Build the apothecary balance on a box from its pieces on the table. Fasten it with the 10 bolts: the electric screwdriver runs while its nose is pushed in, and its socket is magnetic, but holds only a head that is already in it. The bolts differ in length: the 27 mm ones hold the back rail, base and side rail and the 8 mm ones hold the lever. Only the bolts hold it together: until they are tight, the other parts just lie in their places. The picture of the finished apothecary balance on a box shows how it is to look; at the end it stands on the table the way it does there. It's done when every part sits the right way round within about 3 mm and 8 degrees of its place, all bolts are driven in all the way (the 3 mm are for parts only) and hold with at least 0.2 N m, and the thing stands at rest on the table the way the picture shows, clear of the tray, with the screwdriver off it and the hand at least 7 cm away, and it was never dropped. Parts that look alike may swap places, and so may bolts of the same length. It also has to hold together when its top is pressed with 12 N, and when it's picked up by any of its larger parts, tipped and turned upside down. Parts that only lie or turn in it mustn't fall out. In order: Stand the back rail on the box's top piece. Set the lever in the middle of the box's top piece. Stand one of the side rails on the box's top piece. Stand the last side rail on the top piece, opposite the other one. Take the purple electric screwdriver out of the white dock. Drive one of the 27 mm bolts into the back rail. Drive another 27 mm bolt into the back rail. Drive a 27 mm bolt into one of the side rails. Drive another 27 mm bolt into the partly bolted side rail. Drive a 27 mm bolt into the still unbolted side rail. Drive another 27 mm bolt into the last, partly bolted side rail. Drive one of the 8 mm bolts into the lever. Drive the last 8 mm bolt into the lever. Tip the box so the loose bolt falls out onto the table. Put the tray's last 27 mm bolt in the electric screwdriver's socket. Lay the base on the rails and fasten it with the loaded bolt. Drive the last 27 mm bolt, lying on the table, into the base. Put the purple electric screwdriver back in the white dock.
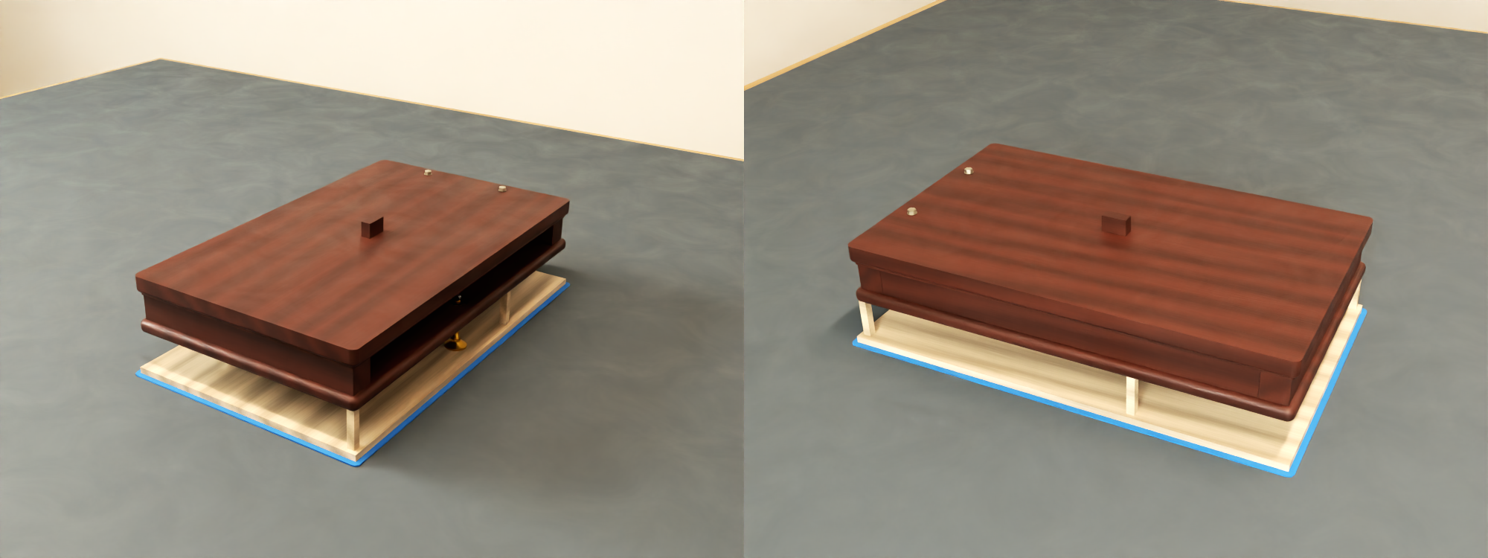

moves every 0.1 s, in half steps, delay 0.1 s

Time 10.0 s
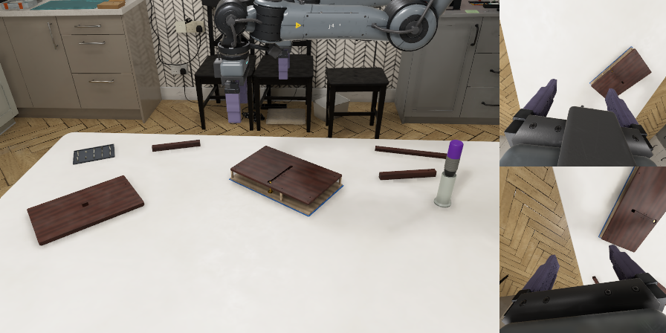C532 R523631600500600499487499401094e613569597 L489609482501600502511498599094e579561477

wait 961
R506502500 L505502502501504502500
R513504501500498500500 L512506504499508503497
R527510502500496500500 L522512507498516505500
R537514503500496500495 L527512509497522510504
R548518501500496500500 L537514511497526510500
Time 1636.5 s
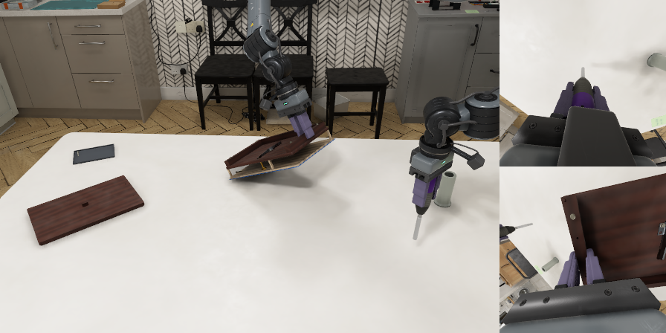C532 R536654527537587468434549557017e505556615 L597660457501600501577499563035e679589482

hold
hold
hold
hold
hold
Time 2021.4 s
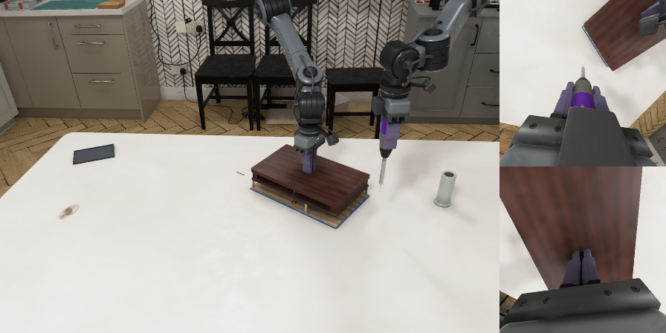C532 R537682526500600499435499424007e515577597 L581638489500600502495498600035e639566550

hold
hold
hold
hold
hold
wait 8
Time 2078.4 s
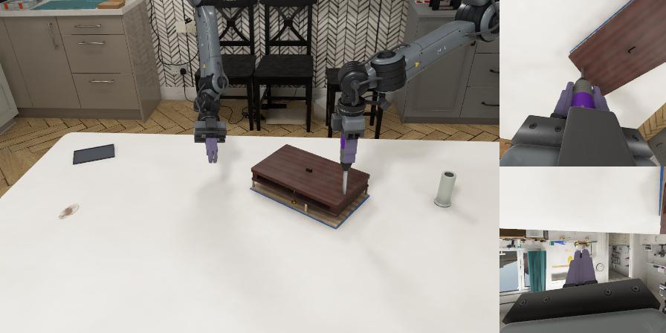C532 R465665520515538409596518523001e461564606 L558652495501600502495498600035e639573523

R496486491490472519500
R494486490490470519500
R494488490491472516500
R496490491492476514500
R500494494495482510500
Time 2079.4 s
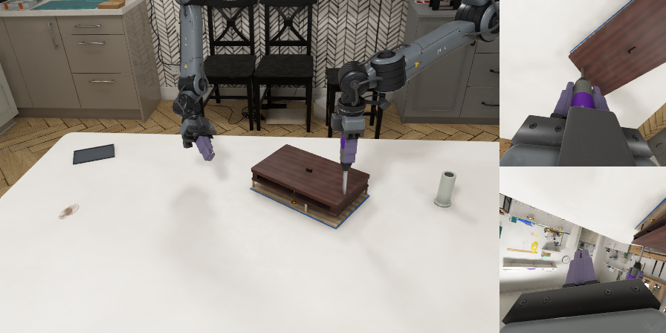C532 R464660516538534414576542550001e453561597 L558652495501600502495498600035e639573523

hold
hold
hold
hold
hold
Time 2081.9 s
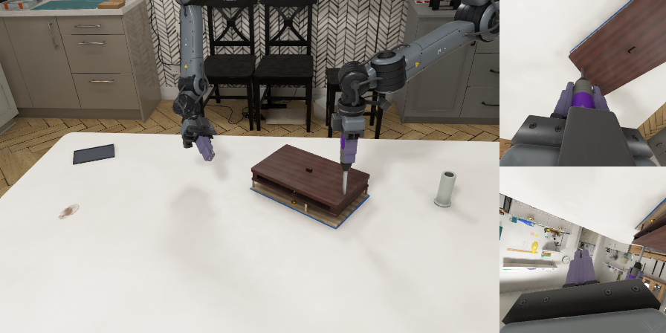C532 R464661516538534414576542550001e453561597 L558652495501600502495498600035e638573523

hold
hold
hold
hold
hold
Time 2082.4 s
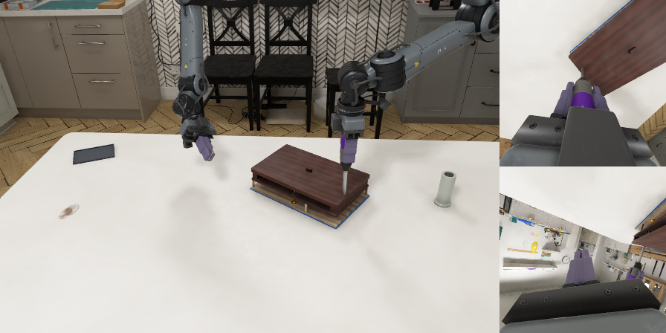C532 R464661516538534414576542550001e453561597 L558652495501600502495498600035e639573522

hold
hold
hold
hold
hold
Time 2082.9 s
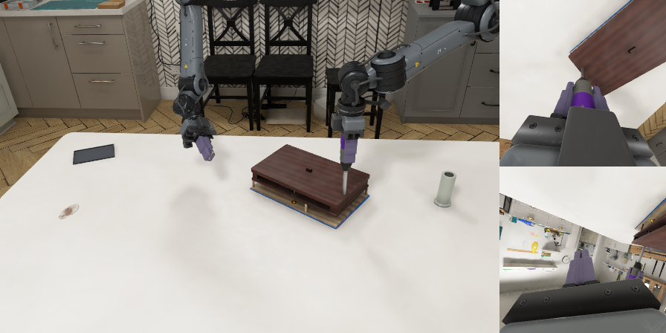C532 R464660516538534414576542550001e453561597 L558652495501600502495498600035e638573523

hold
hold
hold
hold
hold
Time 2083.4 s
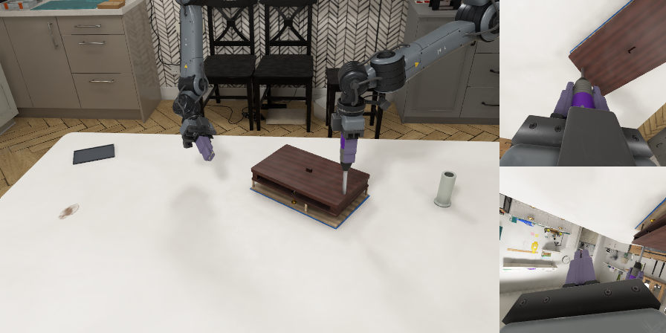C532 R464661516538534414576542550001e453561597 L558652495501600502495498600035e639573522

hold
hold
hold
hold
hold
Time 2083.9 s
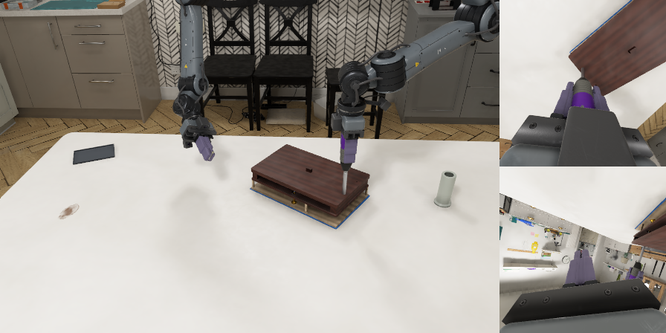C532 R464661516538534414576542550001e453561597 L558652495501600502495498600035e638573523

hold
hold
hold
hold
hold
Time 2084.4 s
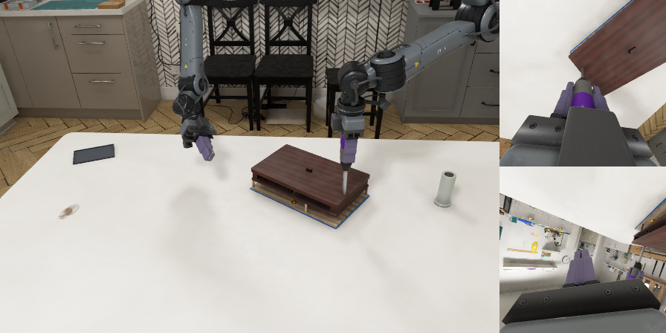C532 R464661516538534414576542550001e453561597 L558652495501600502495498600035e639573522

hold
hold
hold
hold
hold
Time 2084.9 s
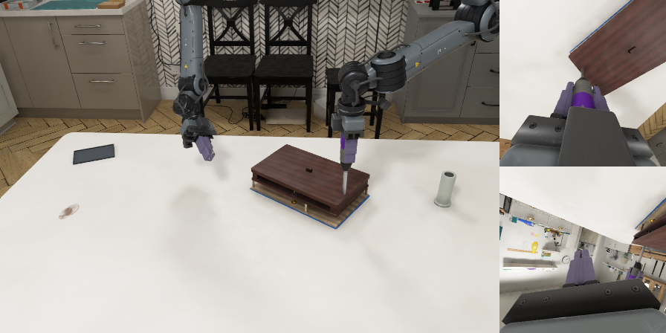C532 R464660516538534414576542550001e453561597 L558652495501600502495498600035e638573523

hold
hold
hold
hold
hold
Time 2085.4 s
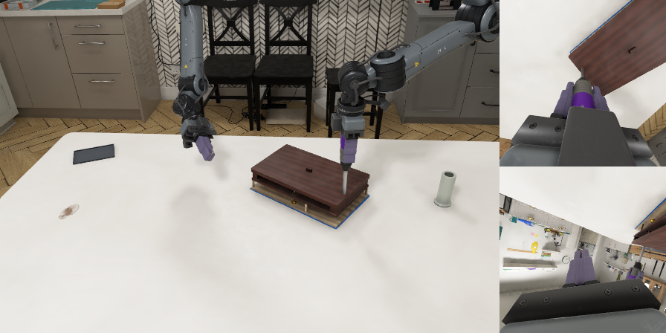C532 R464661516538534414576542550001e453561597 L558652495501600502495498600035e639573522

hold
hold
hold
hold
hold
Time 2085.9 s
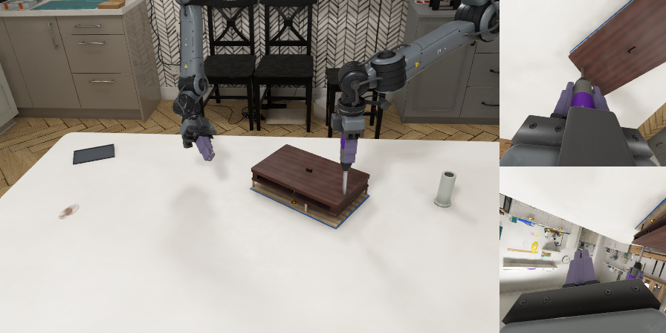C532 R464660516538534414576542550001e453561597 L558652495501600502495498600035e638573523

hold
hold
hold
hold
hold
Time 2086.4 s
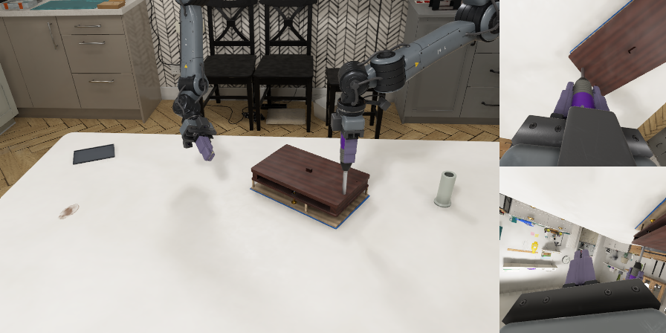C532 R464661516538534414576542550001e453561597 L558652495501600502495498600035e639573522

hold
hold
hold
hold
hold
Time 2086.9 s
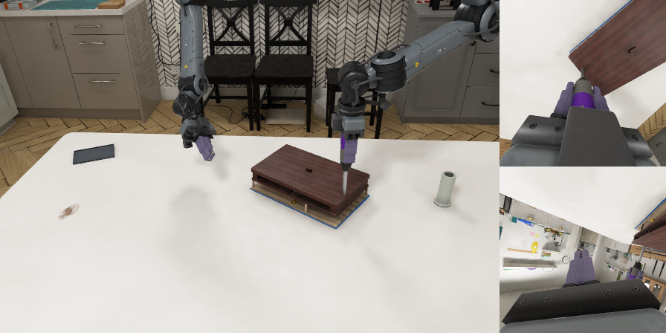C532 R464660516538534414576542550001e453561597 L558652495501600502495498600035e638573523

hold
hold
hold
hold
hold
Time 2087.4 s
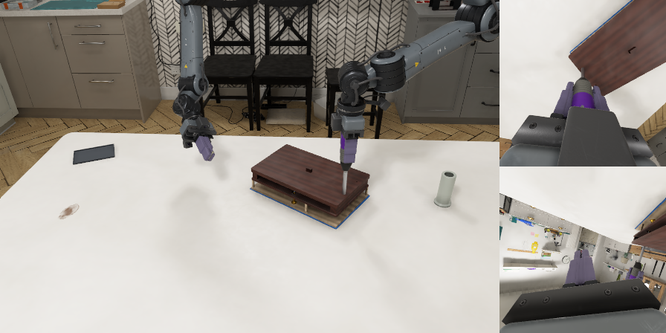C532 R464661516538534414576542550001e453561597 L558652495501600502495498600035e639573522

hold
hold
hold
hold
hold
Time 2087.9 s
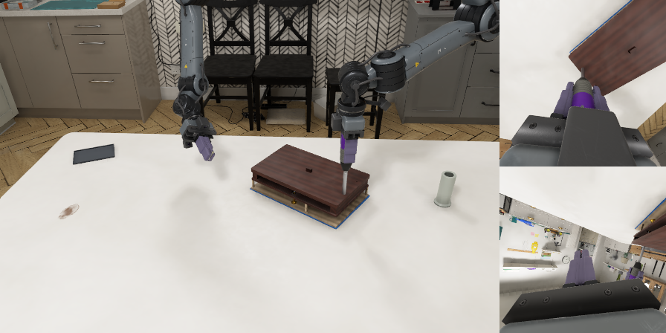C532 R464660516538534414576542550001e453561597 L558652495501600502495498600035e638573523

hold
hold
hold
hold
hold
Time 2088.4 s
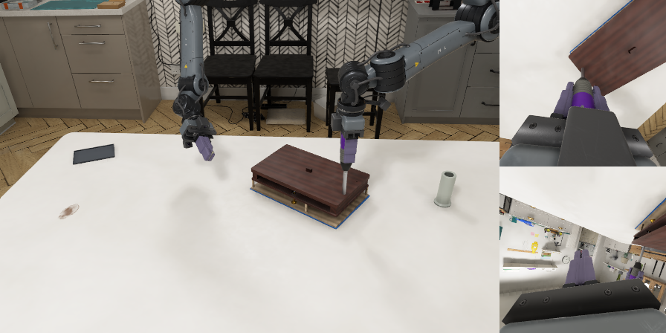C532 R464661516538534414576542550001e453561597 L558652495501600502495498600035e639573522

hold
hold
hold
hold
hold
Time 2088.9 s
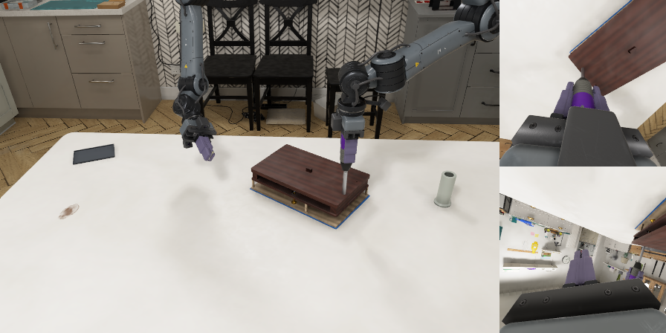C532 R464660516538534414576542550001e453561597 L558652495501600502495498600035e638573523

hold
L501506502
L503498501
L501486502
L499472503
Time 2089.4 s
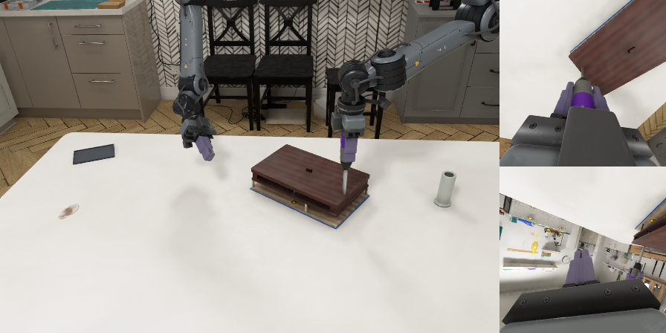C532 R464660516538534414576542550001e453561597 L558651495501600502495498600035e639573523

L487460505501502502500
L469458510501504508500
L450464515498508511500
R500502500 L431470522498510516500
L416474526498512518500
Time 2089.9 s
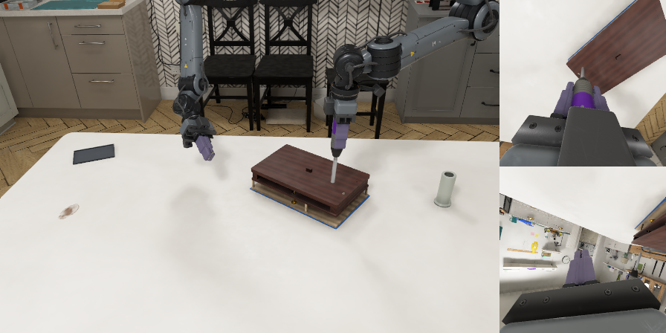C532 R464661516538534414576542550001e453561597 L550641498494600501500499600035e636574527

L408476529497512520500
L408476529498512522500
L412474528498514522500
L409474531498514522500
L409476531497512520500
